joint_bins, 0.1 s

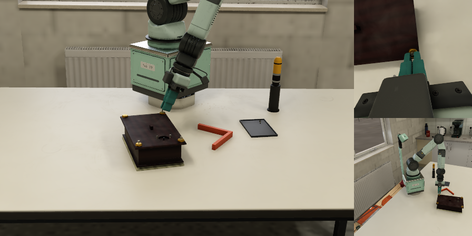R joints 0 47 -33 140 38 1 56, 218 -260 105, -19 -34 -92, -87 49 0, 6. Camera 1315 -1418 710, -62 69 -38, 74 68 2

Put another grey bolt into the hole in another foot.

129 129 129 128 128 127 128 1
